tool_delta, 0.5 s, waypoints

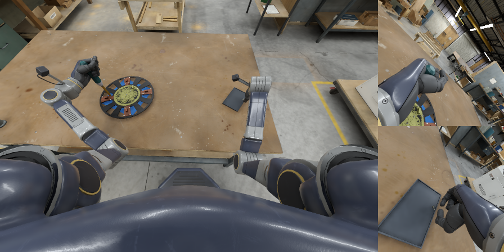R 322 566 447, 0 100 0, 59 0 81, 1, tips 17 35 107, 18 58 108, 6 43 74, -10 40 66, -21 39 59. L -394 388 511, 86 4 51, 50 3 -86, 0, tips 34 -65 102, 21 -41 65, 5 -39 66, -9 -34 61, -22 -33 59. Base. Head 0 64. Camera 1350, 0 90 44, 100 0 0

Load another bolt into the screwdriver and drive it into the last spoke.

R500500500500500500499t500500500m500500500r500500500l500500500 L489501500500500500500t499499499i500495490m500494490r499490493l500492493 B500500500 E499500
